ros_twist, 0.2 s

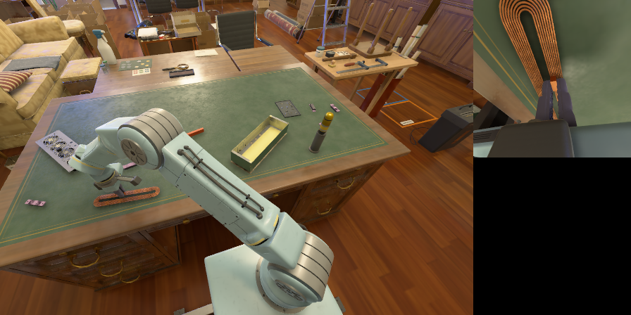R 485 463 785, -1 0 -100, 99 -11 -1, 7. Base. Camera 14 161 1413, 62 -20 -76, -30 -95 0

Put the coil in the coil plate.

twist: {linear: {x: 0.019, y: -0.107, z: 0.064}, angular: {x: 0.00, y: 0.00, z: -0.46}}
gripper: {position: 0.000}
cmd_vel: {linear: {x: 0.000, y: 0.000}, angular: {z: 0.00}}
